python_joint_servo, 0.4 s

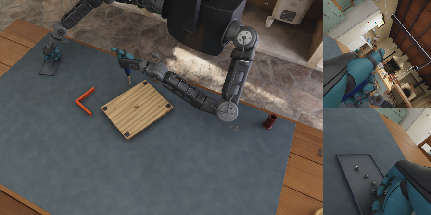R joints -2 82 -26 62 103 -23 -11, 439 -766 3, 4 -1 -100, 92 -38 4, 3, tips 17 34 106, 18 60 107, 7 43 74, -10 40 66. L joints 44 18 -66 116 51 -18 91, 347 -224 343, -47 -88 6, -88 46 -3, 0, tips 65 -96 79, 22 -35 70, 5 -35 71, -11 -32 69. Torso joints 306. Base. Camera 940 442 1172, -44 -32 -84, -58 81 0
right.servo_j([-0.026, 1.425, -0.456, 1.088, 1.799, -0.396, -0.188])
right.gripper.move(0.003)
right.move_thumb(0.017, 0.034, 0.106)
right.move_index(0.018, 0.060, 0.107)
right.move_middle(0.007, 0.043, 0.074)
right.move_ring(-0.010, 0.040, 0.066)
left.servo_j([0.767, 0.311, -1.149, 2.028, 0.889, -0.316, 1.587])
left.gripper.move(0.000)
left.move_thumb(0.065, -0.096, 0.079)
left.move_index(0.022, -0.035, 0.070)
left.move_middle(0.005, -0.035, 0.071)
left.move_ring(-0.011, -0.032, 0.069)
torso.move(0.306)
base.move(0.000, 0.000, 0.000)

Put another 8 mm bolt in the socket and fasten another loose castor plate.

right.servo_j([-0.019, 1.417, -0.454, 1.079, 1.795, -0.401, -0.195])
right.move_middle(0.007, 0.043, 0.073)
left.servo_j([0.771, 0.311, -1.149, 2.028, 0.889, -0.322, 1.587])
left.move_thumb(0.064, -0.096, 0.079)
left.move_index(0.022, -0.036, 0.065)
left.move_middle(0.005, -0.038, 0.065)
left.move_ring(-0.011, -0.034, 0.065)
